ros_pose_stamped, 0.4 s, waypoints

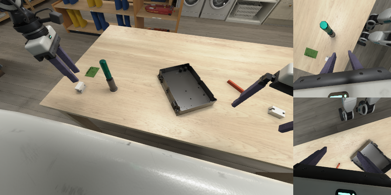R 369 -301 219, 0 0 -100, 42 91 0, 128. L 390 396 209, 0 -14 -99, -85 -52 7, 51. Base. Camera 138 17 550, 53 13 -84, 24 -97 0
right_pose: {position: {x: 0.3694, y: -0.3006, z: 0.2185}, orientation: {x: -0.215, y: -0.977, z: -0.002, w: 0.001}}
right_gripper: {position: 0.1280}
left_pose: {position: {x: 0.3897, y: 0.3960, z: 0.2087}, orientation: {x: 0.870, y: -0.487, z: 0.037, w: 0.062}}
left_gripper: {position: 0.0510}
base: {forward: 0.0000, left: 0.0000, turn_left: 0.000}

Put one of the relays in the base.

right_pose: {position: {x: 0.3695, y: -0.3007, z: 0.2184}, orientation: {x: -0.215, y: -0.977, z: -0.002, w: 0.001}}
left_pose: {position: {x: 0.4083, y: 0.4507, z: 0.1592}, orientation: {x: 0.954, y: -0.288, z: 0.027, w: 0.081}}
